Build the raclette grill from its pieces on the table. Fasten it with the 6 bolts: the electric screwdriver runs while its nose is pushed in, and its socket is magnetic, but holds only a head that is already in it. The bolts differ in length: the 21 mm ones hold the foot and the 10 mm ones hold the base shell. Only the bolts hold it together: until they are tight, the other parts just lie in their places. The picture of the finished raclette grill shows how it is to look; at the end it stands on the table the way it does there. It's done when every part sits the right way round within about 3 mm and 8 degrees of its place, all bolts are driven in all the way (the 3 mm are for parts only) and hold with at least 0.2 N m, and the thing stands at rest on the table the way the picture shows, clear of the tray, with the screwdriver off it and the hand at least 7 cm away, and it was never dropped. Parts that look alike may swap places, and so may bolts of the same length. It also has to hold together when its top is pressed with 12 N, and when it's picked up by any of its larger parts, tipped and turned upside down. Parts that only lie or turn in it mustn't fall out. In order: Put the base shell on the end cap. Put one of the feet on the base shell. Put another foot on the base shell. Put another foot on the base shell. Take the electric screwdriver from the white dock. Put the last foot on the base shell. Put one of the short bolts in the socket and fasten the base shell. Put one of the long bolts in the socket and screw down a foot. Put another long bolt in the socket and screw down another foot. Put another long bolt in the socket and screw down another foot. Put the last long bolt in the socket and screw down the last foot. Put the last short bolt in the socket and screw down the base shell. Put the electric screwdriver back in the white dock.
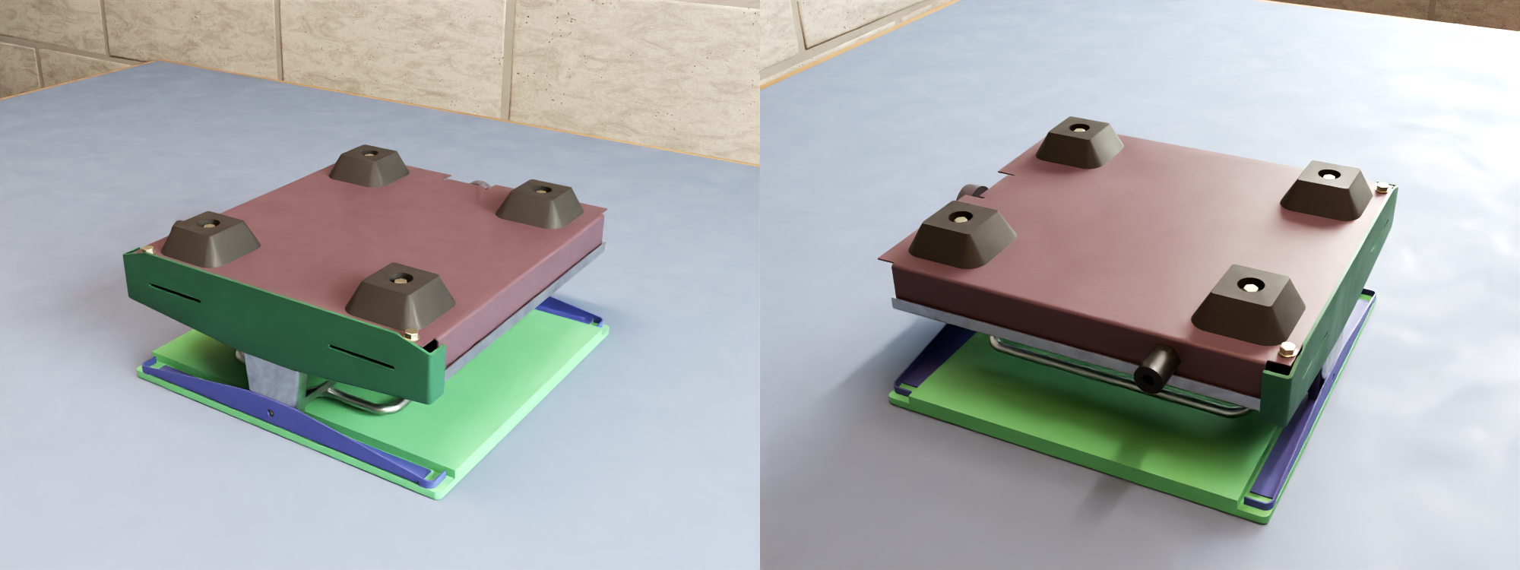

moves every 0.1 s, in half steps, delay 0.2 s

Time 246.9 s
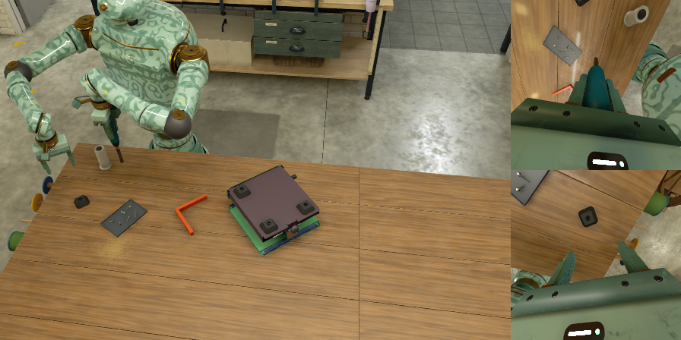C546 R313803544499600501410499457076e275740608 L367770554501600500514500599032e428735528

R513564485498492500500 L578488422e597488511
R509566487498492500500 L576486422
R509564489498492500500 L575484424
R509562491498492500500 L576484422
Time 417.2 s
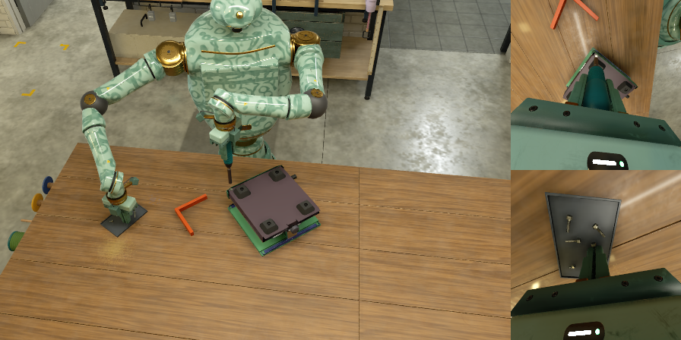C546 R367841517501600499593499464002e348751577 L465773529499600498556502583032e535733545

R573456505501524490500 L567468481505468536500
R597466505503530486500 L576486474505468536500
R607472504505534484500 L578496474507470534500
R609470504507534481500 L578498476509470533500
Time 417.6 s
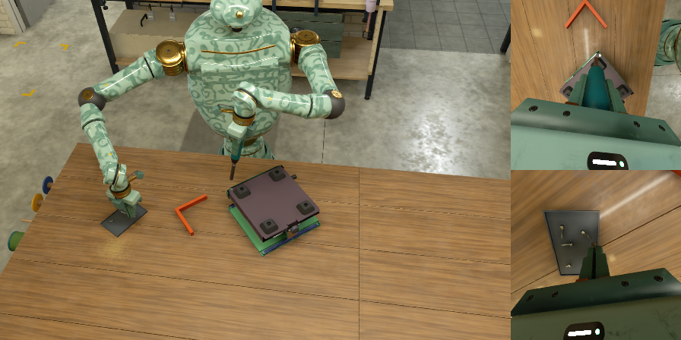C546 R377832517505600498589494455002e347748577 L475765526479598497538511592032e552737548

R610466502507534481500 L563502481508476525500
R612464500507534483500 L541506489507486518500
R610464500509534483500 L520504495505492510500
R606464498511534483500 L508502497
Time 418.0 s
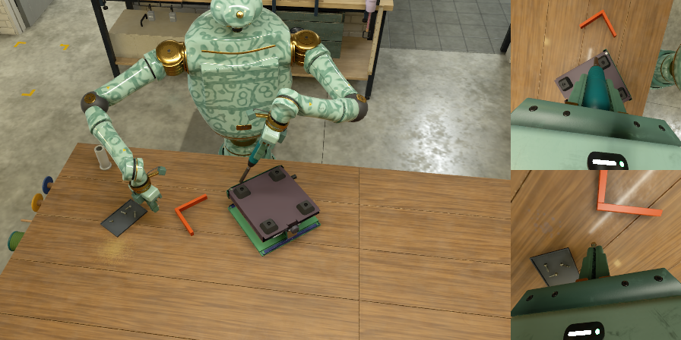C546 R400826517517598500574487434002e350751573 L491765521458590495515512598032e571747556

R604468502511534483500
R605470506511534483500
R607468506511534483500
R607466504513532483500 L500496502
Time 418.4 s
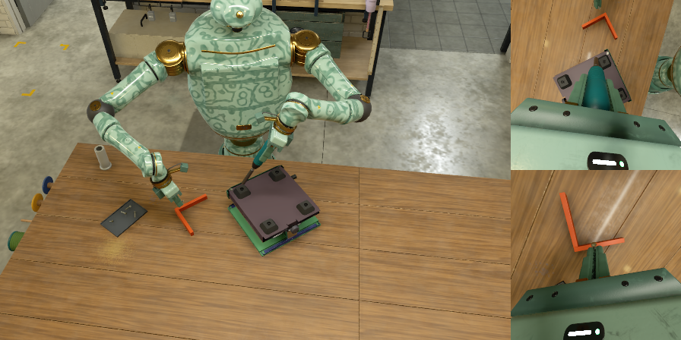C546 R423819517529596501553485417002e356754566 L493766520454589495511511599032e573749558

R608468502515532483500
R610470502515532483500
R608470502515530483500
R602466502515530485500
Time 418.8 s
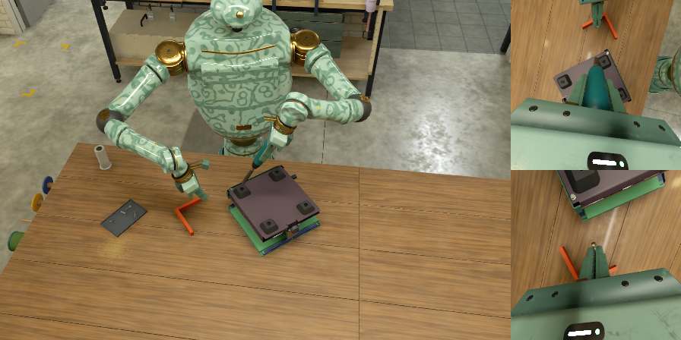C546 R446812518540591502530489405002e365759559 L493766520454589495511511599032e573749558

R587468504513522489500
R567472505506512494500
R544480505502504496500
R526486504
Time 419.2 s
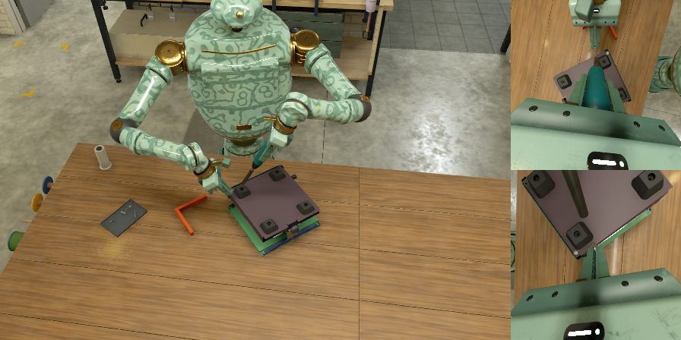C546 R468805518550587503509498400002e377763552 L493766520454589495511511599032e573749558

R510492503
hold
R500500502
hold
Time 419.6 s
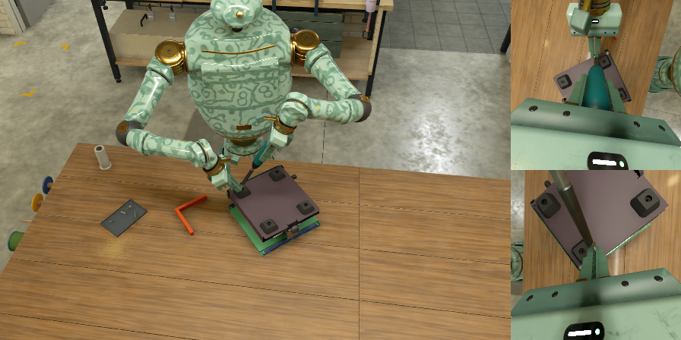C546 R475802518551586503507499400002e381763550 L493766520454589495511511599032e573749558

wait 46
R500498502
R500494504
R501488508500502502500
R501488508
R502490504
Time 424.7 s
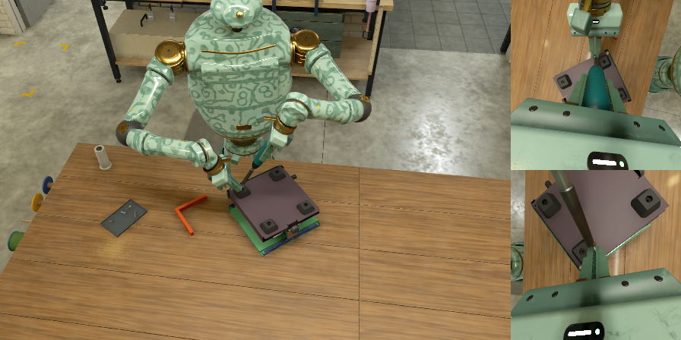C546 R475802519551586503507499400002e381763550 L493766520454589495511511599032e573749558

R502490500
R504490500
R500492502
R496492502
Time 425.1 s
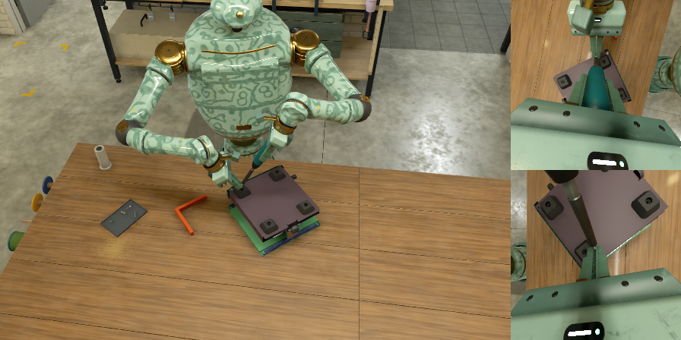C546 R475800519551586502507499400002e381762549 L493766520454589495511511599032e573749558

R494490500
R496490500500500496500
R502494502501498484500
R506500502502498470500
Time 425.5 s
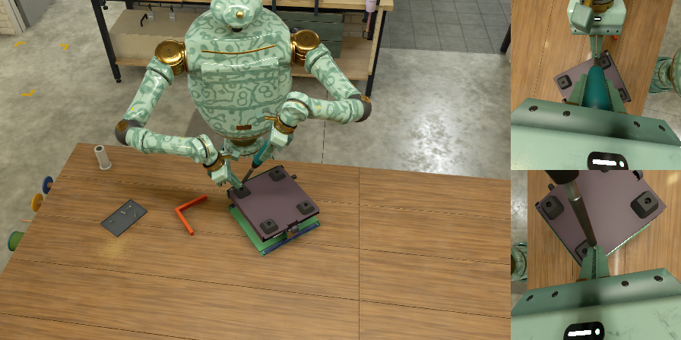C546 R474799519550586502507499400002e381761549 L493766520453588495511511599032e574749558

R506500500503500464500
R504500502503502460500
R506500504503500460500
R506498504501500462500 L500502502498504498500
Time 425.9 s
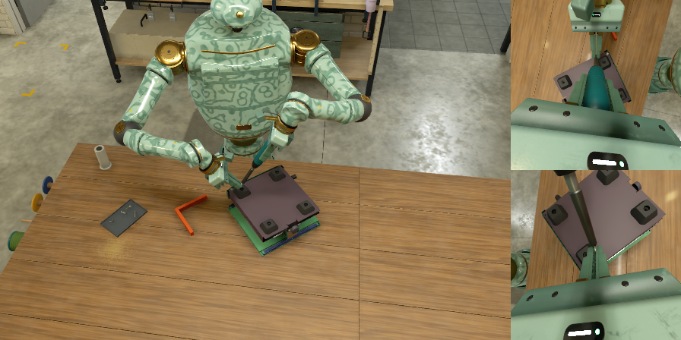C546 R475799519564577504507499400002e377767554 L493766520453588495511511599032e574749558

R504496502500500476500 L500502500484528497500
R502496502501500490500 L500504500470556496500
L500504500460572495500e480530497
R502496502 L500504500458574495500
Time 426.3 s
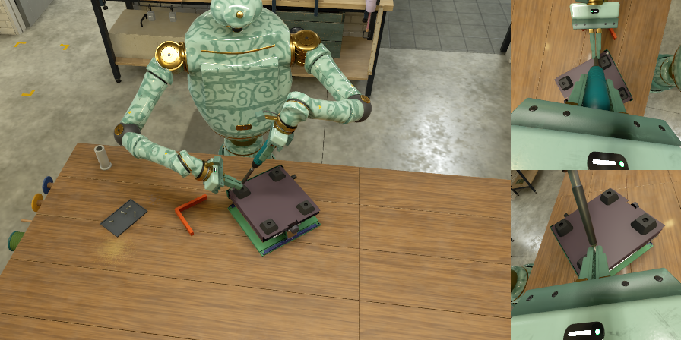C546 R476799520581559505507499400002e374775562 L493766520453588495519515597032e573750558

L498502500460574495500
R500496504 L500500498460574495500
L500500500462568497500
R500496502 L500500500468558496500e480524497
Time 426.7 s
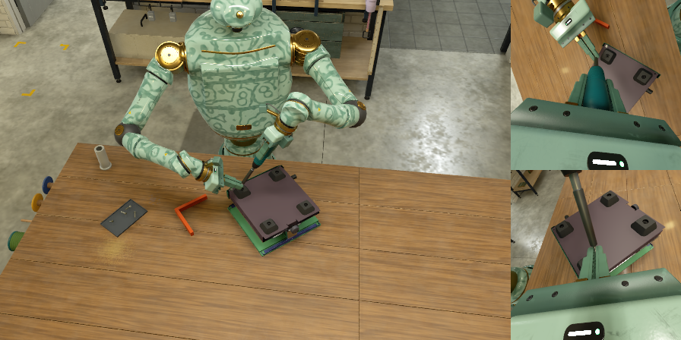C546 R476799520581558505507499400002e374775562 L493766520452588495564539566032e570756558

L498500500478536496500
L498502500490514499500
hold
hold
